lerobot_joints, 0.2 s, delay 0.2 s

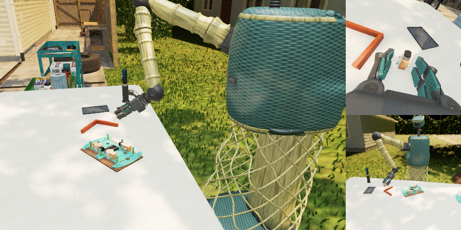R joints 119 35 9 133 -164 -77 -22, 622 -392 39, 72 -42 -56, -51 -86 -1, 56. Torso joints 631. Base. Camera 777 937 599, -29 -87 -40, -95 31 3
{"j1.pos": 119.4, "j2.pos": 34.7, "j3.pos": 8.7, "j4.pos": 133.1, "j5.pos": -163.9, "j6.pos": -76.8, "j7.pos": -22.0, "grip.pos": 50, "t1.pos": 630.9, "forward.pos": 0.0, "left.pos": 0.0, "turn_left.pos": 0.0}

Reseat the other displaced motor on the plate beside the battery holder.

{"j1.pos": 117.8, "j2.pos": 24.2, "j3.pos": 3.6, "j4.pos": 133.1, "j5.pos": -163.6, "j6.pos": -81.2, "j7.pos": -10.3, "grip.pos": 50, "t1.pos": 629.2, "forward.pos": -0.1, "left.pos": 0.0, "turn_left.pos": 0.0}
